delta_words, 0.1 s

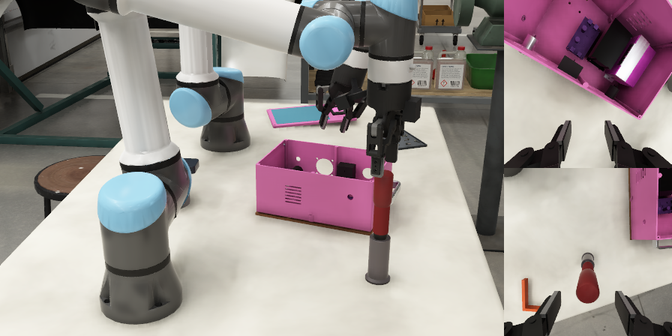R 230 444 1109, 0 100 0, 49 0 87, 70. L 193 517 1552, -25 97 3, -96 -25 -16, 45. Camera 690, -1 38 93, 100 2 0

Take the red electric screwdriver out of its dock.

R right 0 tipaway 0 L right 30 down 4 away 34 tipaway 1 ccw 9 tipright 2
